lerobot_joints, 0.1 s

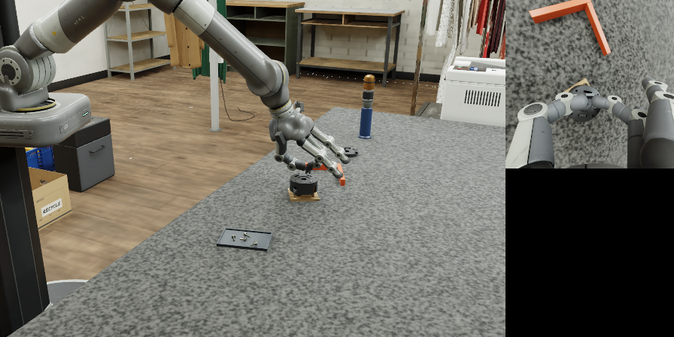R joints 9 49 11 84 3 30 3, 798 32 835, 38 20 -90, 87 -42 28, 5, tips 0 -15 158, 30 98 175, 0 13 161, -30 99 174. Torso joints 705. Base. Camera 798 -1292 1339, -10 93 -36, 99 11 0
{"j1.pos": 9.4, "j2.pos": 48.7, "j3.pos": 10.9, "j4.pos": 84.0, "j5.pos": 3.3, "j6.pos": 30.3, "j7.pos": 2.5, "grip.pos": 3, "thumb_x.pos": 0.0, "thumb_y.pos": -15.3, "thumb_z.pos": 158.0, "index_x.pos": 30.3, "index_y.pos": 98.5, "index_z.pos": 174.5, "middle_x.pos": 0.0, "middle_y.pos": 12.5, "middle_z.pos": 160.9, "ring_x.pos": -30.3, "ring_y.pos": 98.8, "ring_z.pos": 174.4, "t1.pos": 705.0, "forward.pos": 0.0, "left.pos": 0.0, "turn_left.pos": 0.0}

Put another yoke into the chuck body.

{"j1.pos": 8.6, "j2.pos": 49.5, "j3.pos": 10.7, "j4.pos": 83.4, "j5.pos": 3.5, "j6.pos": 29.6, "j7.pos": 3.2, "grip.pos": 0, "thumb_x.pos": 0.0, "thumb_y.pos": -10.9, "thumb_z.pos": 155.5, "index_x.pos": 30.3, "index_y.pos": 95.2, "index_z.pos": 176.0, "middle_x.pos": 0.0, "middle_y.pos": 3.6, "middle_z.pos": 155.9, "ring_x.pos": -30.3, "ring_y.pos": 95.4, "ring_z.pos": 175.7, "t1.pos": 705.0, "forward.pos": 0.0, "left.pos": 0.0, "turn_left.pos": 0.0}
